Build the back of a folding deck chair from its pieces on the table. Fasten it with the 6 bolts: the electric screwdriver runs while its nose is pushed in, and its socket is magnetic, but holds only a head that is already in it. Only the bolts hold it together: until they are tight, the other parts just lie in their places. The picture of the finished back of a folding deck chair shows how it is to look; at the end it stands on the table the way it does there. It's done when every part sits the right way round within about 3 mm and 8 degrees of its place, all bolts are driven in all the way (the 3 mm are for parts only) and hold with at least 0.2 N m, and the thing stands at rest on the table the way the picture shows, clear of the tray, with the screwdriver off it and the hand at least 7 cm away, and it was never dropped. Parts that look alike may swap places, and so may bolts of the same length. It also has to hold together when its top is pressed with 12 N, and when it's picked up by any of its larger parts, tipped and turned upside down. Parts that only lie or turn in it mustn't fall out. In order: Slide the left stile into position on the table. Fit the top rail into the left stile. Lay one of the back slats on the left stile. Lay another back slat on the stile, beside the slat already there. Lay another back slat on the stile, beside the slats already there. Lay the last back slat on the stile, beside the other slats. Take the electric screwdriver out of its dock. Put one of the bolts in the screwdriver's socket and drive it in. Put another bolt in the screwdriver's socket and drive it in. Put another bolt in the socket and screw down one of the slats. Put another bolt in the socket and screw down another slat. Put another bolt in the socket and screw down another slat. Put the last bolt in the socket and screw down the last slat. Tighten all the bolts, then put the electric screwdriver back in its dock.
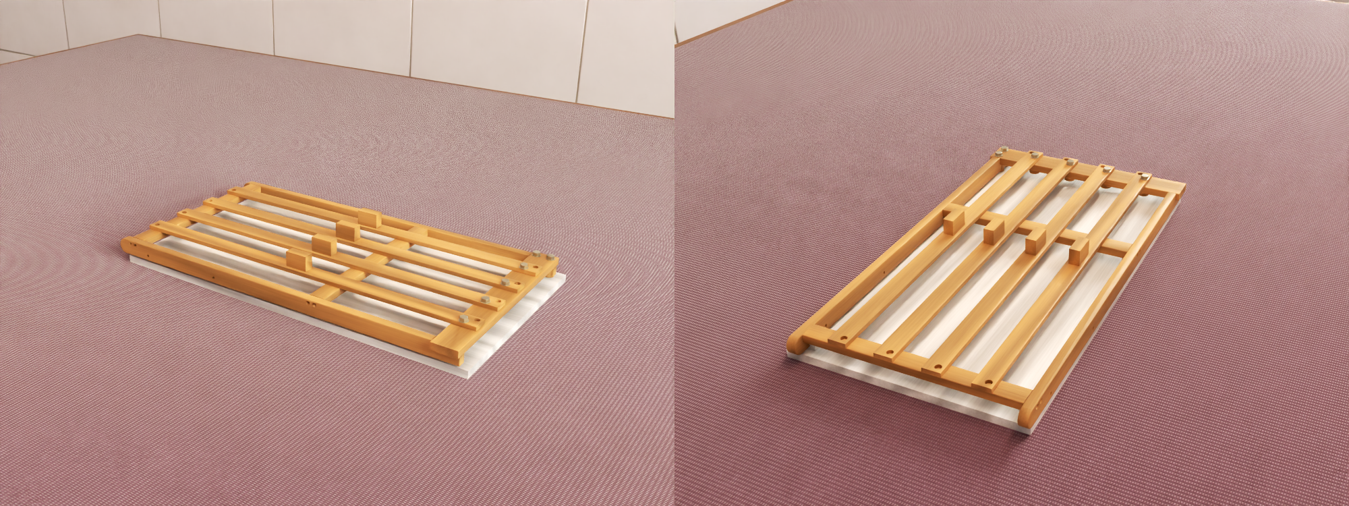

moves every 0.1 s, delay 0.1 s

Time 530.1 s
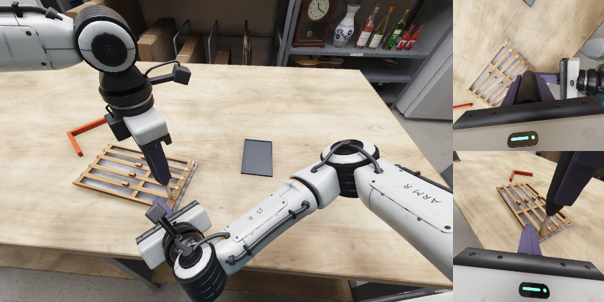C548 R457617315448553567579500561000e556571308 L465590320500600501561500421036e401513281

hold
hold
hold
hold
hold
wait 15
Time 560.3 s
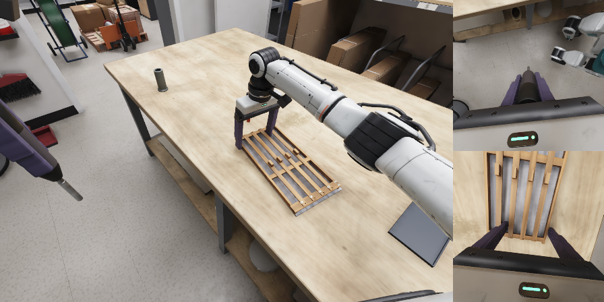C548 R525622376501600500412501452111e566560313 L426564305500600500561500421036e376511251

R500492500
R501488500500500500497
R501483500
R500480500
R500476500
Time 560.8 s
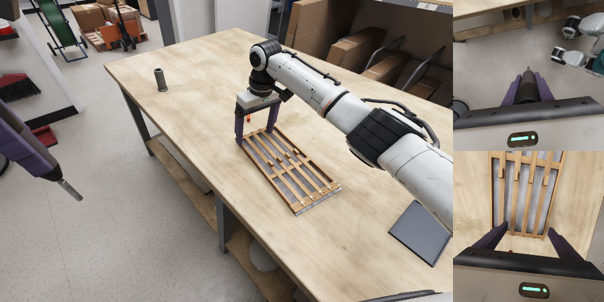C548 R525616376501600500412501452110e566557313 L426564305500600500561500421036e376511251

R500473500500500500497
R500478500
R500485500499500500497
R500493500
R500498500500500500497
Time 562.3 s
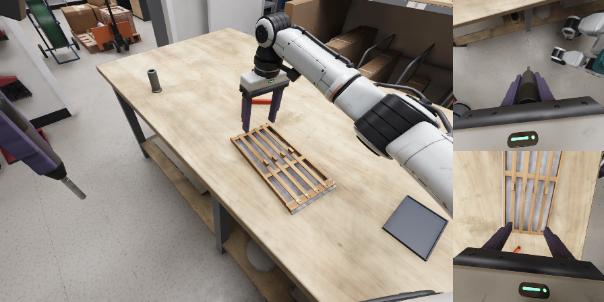C548 R530605375501600500411501455087e573554313 L428564307500600500559500419036e379510257

R525501495500505500500 L515499511500505501500 B500500445
R524500495500505500497 L515498510500504501500 B500500437
R521500495500504500500 L513498509501504500500 B500500431
R518499495499503500497 L511498507501503500500 B500500427
R514500496499502500500 L508498506500502500500 B500500424
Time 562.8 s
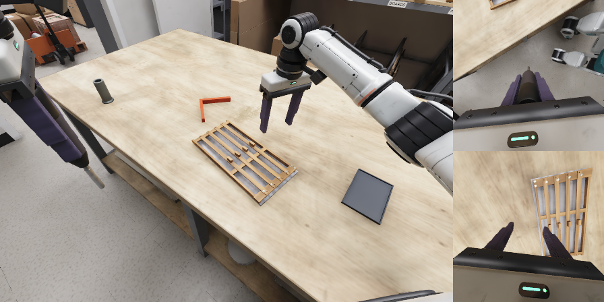C548 R542604373500600500407500463078e585555309 L436564313499600500552500415036e385508265

R510500497500501500497 L507499504500502500500 B500500423
R506500498500501500500 L504499502 B500500423
R502499499500501500497 B500500425
R498500500500500500500 L499498499 B500500429
R494500502500499500497 L496499497500499500500 B500500434
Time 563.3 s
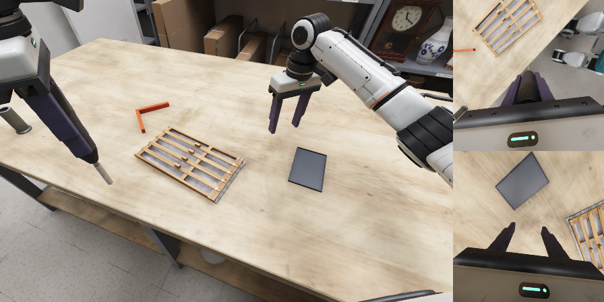C548 R546604372500600500406500465072e587556308 L438564315499600500550500414036e386508267

R490500503500498499500 L493499495500498499500 B500500441
R485499503500497499497 L491499493501497499500e492499490 B500500450
R481499504500496500500 L489498492501496500500 B500500460
R479500504500496500497 L487498491500496500500 B500500470
R477501504500496500500 L485499489499496500500 B500500480
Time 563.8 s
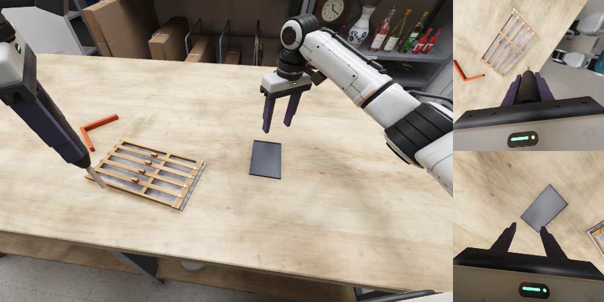C548 R539605373500600500408500461066e579555312 L434564312500600501554501416036e382509260

R474499505500496500497 L484499488500496500500
R474499505500495500500 L485499487500496500500
R478499503500496499500 L488498489500496500500
R488500502501498499500 L493498494
R496500501501499500500 L498498498500499500500
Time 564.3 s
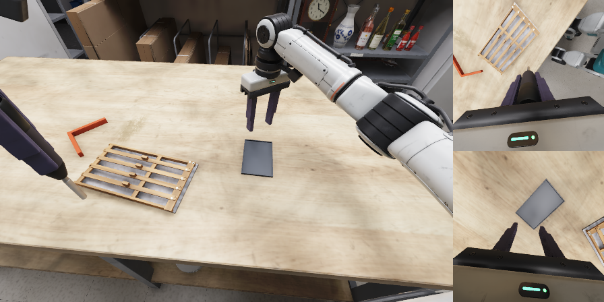C548 R526605376501600499412500453060e567552315 L427564306500600500561500421036e376511251

hold
hold
hold
R500500500 L500499500
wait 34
R500500500500500500503
R497500496502495500500 L504499501
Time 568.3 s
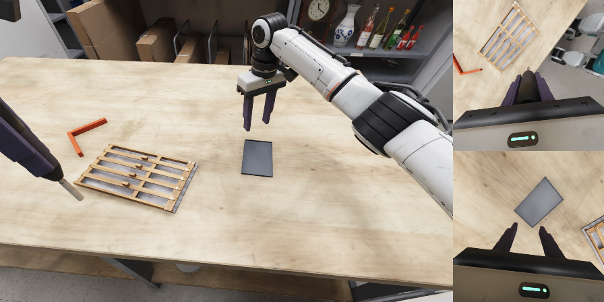C548 R525605376501600500412500453060e566552315 L426565305500600500561500421036e376512251

R493500492504488500497 L509501503
R487501485507478501500 L517505506
R480501478510468501497 L525508509
R476501473512461501500 L531509511
R474501471512458502497 L533509511
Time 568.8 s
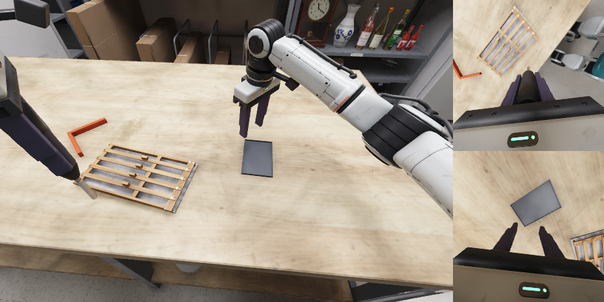C548 R518605368497599513437509423057e576559311 L435568308500600500561500421036e381510260

R472501470512457502500 L533510511e520494524
R471500469513458501497 L533511512
R472500469515459498500 L533511512
R472500470518460494497 L532510512
R472500470519462492500 L532510512500500500500
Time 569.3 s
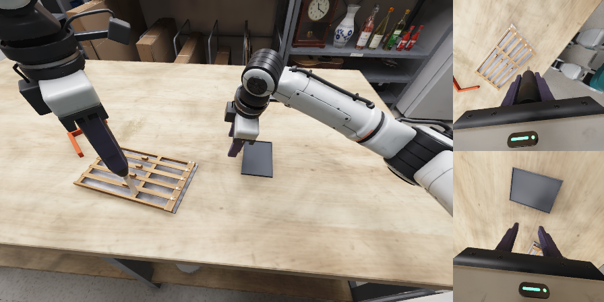C548 R503606352481593531511533406057e584564308 L453574315500600500561500421036e393509273

R473500470520463491497 L532511511e526499521
R473500470521462491500 L525512508
R472499469521462491497e499495503 L514512505
R472499469522464489497 L505513502
R472500469524466487500 L501514500
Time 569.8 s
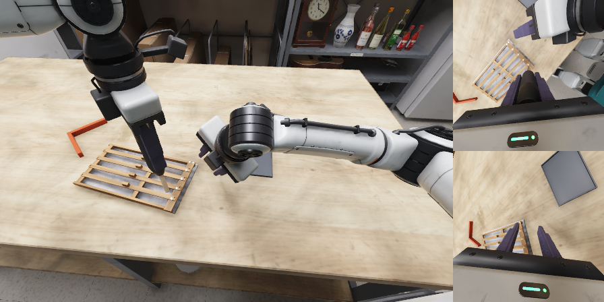C548 R487605335468581549572554457054e582562309 L465581320499600500561500421036e402511281

R473500469525468484497 L500512500
R473499469527470483497 L499510500
R473499469528471482500 L499507500
R474499470528472482500 L500504499
R473499472526473484497 L502501499
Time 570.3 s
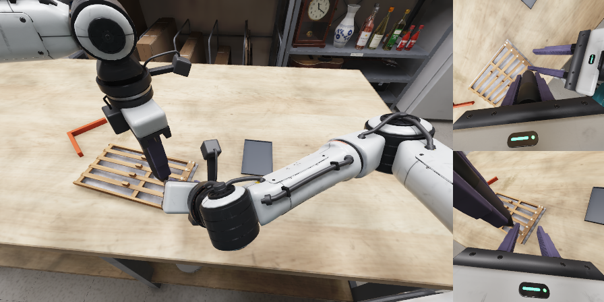C548 R474605320459566563591533524045e568559313 L465587320499600500561501421036e402513281

R475502476523476485500
R480508490514484490497
R485515506505494496500
R489518514500499500497
R490518513
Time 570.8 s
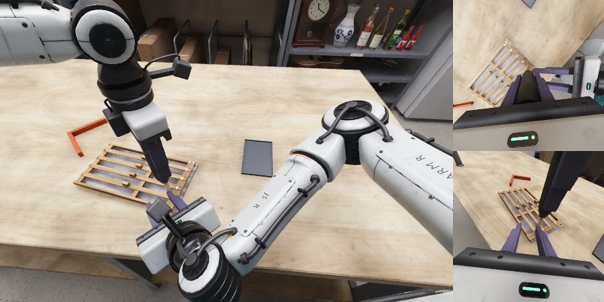C548 R461610313450554567580499560036e552556313 L465588320500600500561501421036e401514281

R493515510500500501497
R496512506
R500511503499500500497
R501509501
R501507500500501500497
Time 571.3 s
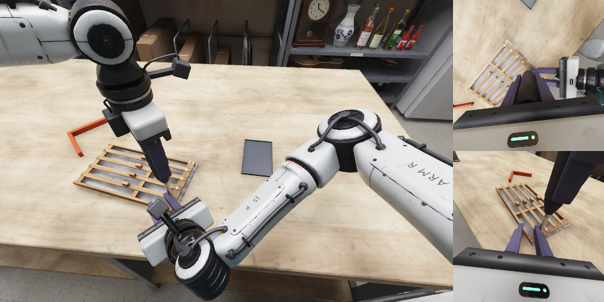C548 R459617316449554567579500561029e552559312 L466588320501600500561500421036e401514281

R500504500
R500503499500500500497
hold
R501503499499500500497
hold
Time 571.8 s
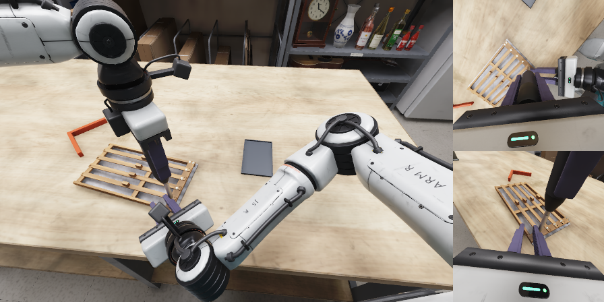C548 R458618316449553568580500560020e552560312 L465588319500600500561500421036e401514281

R501502500499500499497
hold
R501502499499500500497
hold
R500502499499500500497
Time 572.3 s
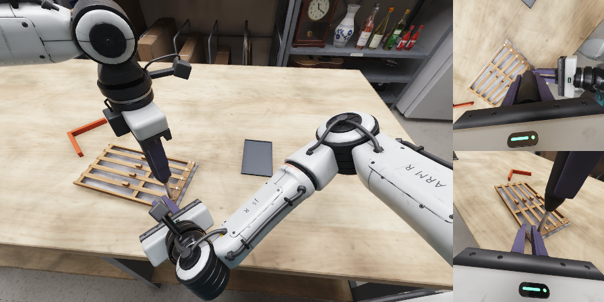C548 R459618316449553567580500561015e552560312 L465588319500600500561500421036e401514281

hold
R500502499499501500497
hold
R501502500499500499497
hold
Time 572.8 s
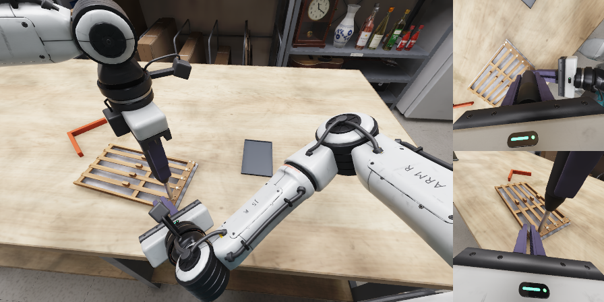C548 R458618316449553568580500560001e552560312 L465588319500600500561500421036e401514281

hold
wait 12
L500500501
L499501501
L499501500
L499501500
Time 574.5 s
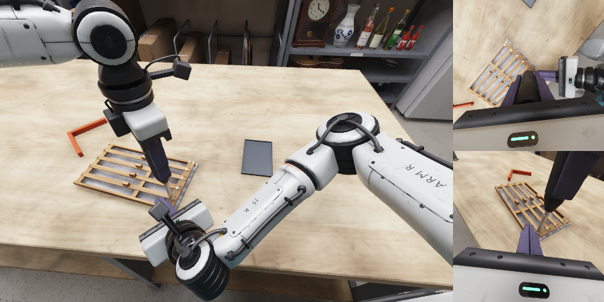C548 R459618316449554567580500560001e552560312 L465589320500600500561500421036e401514282

L499502500
hold
L500500500
L500501501
hold
L500501501
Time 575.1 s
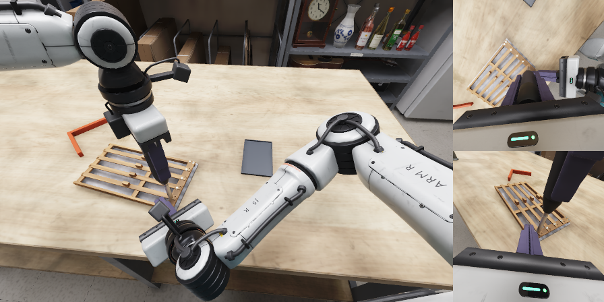C548 R459618316449554567580500560001e552560312 L465589320500600500561500421036e401515282

L500502500
L501502499
L501502499
hold
L500502500
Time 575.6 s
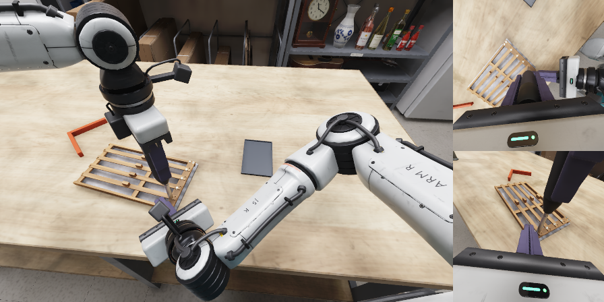C548 R459618316449554567580500560001e552560312 L465590320499600500561501421036e401515282

L500503500
L500505500e500499500
L500505499
L500505498
L498506498
hold
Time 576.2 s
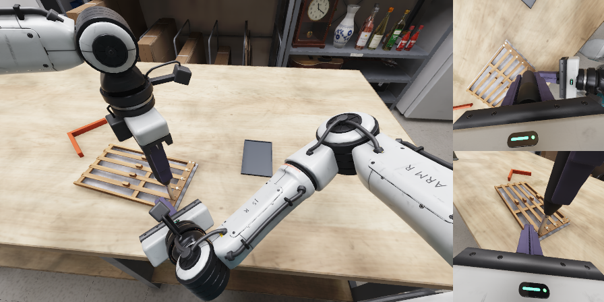C548 R459618316449554567580500560001e552560312 L465591319500600500561500421036e401515282

hold
hold
hold
hold
hold
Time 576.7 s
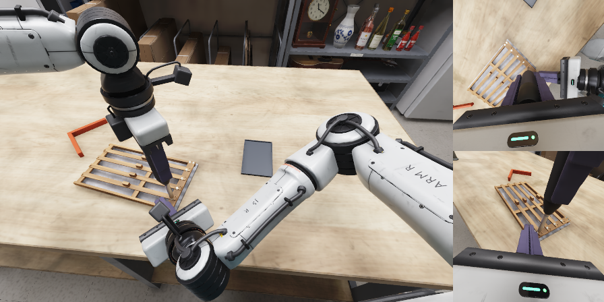C548 R458618316449554567580500560001e552560312 L466591320501600501561500421036e401515282

hold
hold
hold
hold
hold
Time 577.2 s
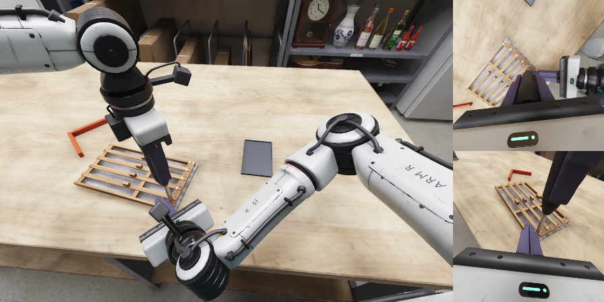C548 R458618316449554567580500560001e552560312 L465591320500600501561501421036e401515282

hold
hold
hold
hold
hold
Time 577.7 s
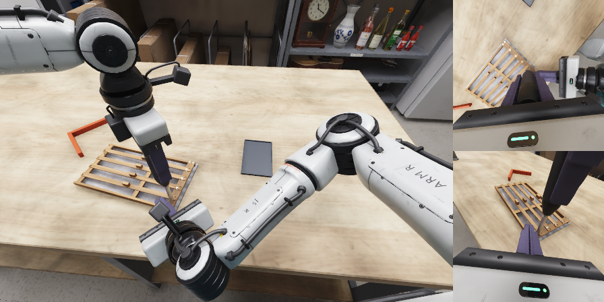C548 R459618316449554567580500560001e552560312 L465591320500600501561501421036e401515282

hold
hold
hold
hold
hold
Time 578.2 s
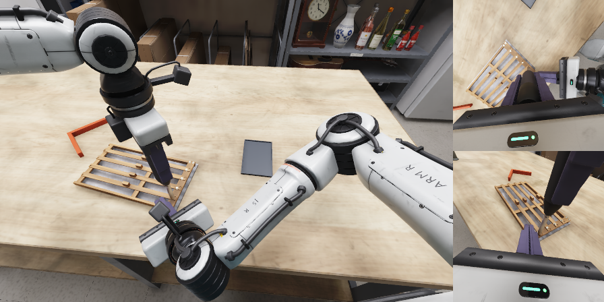C548 R458618316449554567580500560001e552560313 L465591319500600500561500421036e401515282

L501505499
L498506499
hold
hold
hold
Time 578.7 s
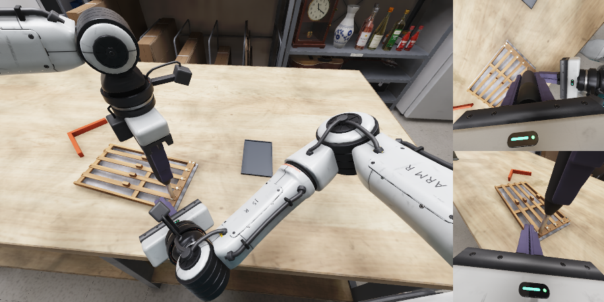C548 R458618316449554567580500560001e552560312 L466591319501600500561499421036e401515282

hold
hold
hold
hold
hold
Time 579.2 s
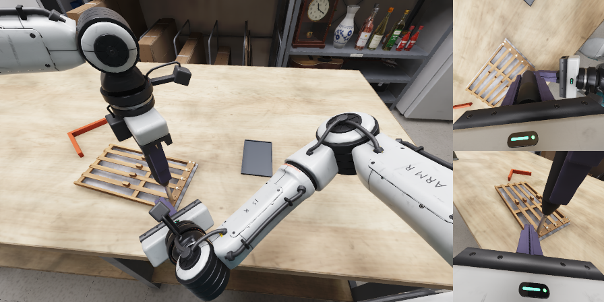C548 R459618316449554567580500560001e552560312 L465591320499600501561502421036e401515282

hold
hold
hold
hold
hold
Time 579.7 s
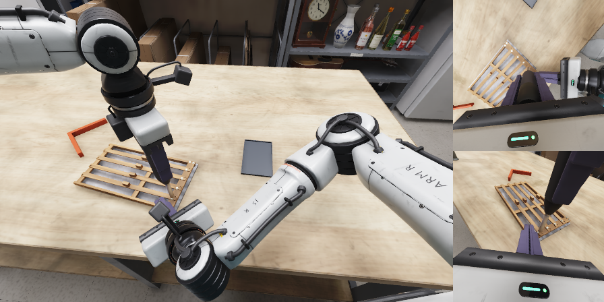C548 R458618316449554567580500560001e552560312 L466591320501600500561500421036e401515282

hold
hold
hold
hold
hold
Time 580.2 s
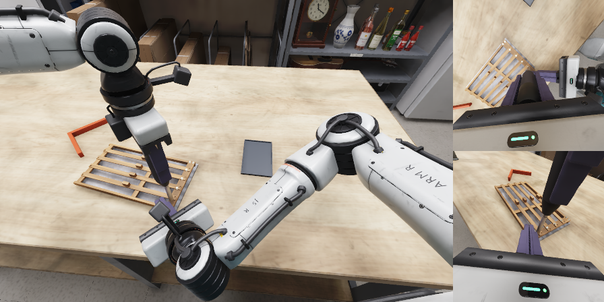C548 R459618316449554567580500560001e552560313 L465591320499600500561500421036e401515282

hold
hold
hold
hold
hold
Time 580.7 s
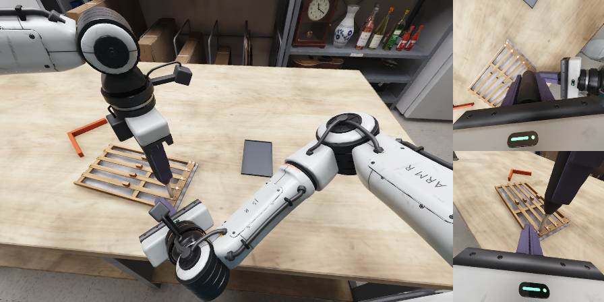C548 R458618316449554567580500560001e552560312 L466591320501600501561500421036e401515282

hold
hold
hold
hold
hold
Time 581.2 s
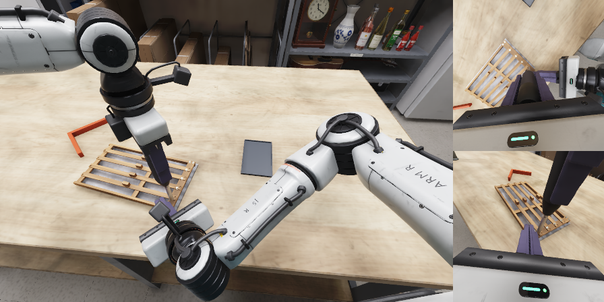C548 R459618316449554567580500560001e552560312 L465591320499600501561501421036e401514282

hold
hold
hold
hold
hold
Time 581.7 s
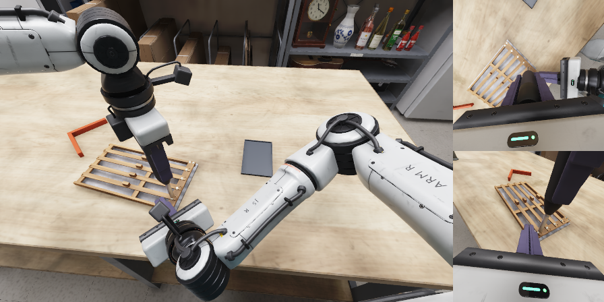C548 R458618316449554567580500560001e552560312 L466591320501600501561500421036e401515282

hold
hold
hold
hold
hold
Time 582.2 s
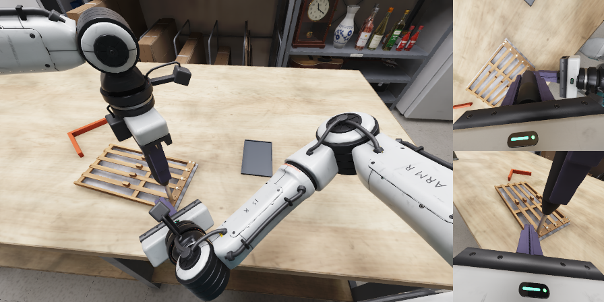C548 R459618316449554567580500560001e552560312 L465591320499600502561502421036e401515282

hold
hold
hold
hold
hold
